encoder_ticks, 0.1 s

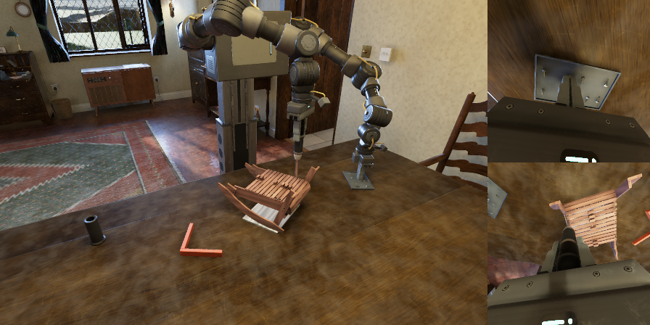R joints 104 -1 -120 80 -62 18 -38, 558 -34 295, 0 0 -100, 50 -87 0, 31. L joints 57 34 -91 65 -61 -16 -1, 519 339 16, 0 1 -100, 89 -46 0, 2. Torso joints 870. Base. Camera 1287 -552 657, -81 34 -47, 40 92 -2
3227,2035,681,2957,1346,2256,1617,31,2702,2438,1015,2784,1357,1868,2036,2,870,0,0,2048

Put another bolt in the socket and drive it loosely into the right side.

3224,2035,680,2955,1348,2255,1616,0,2708,2442,1019,2798,1346,1865,2045,1,870,0,0,2048
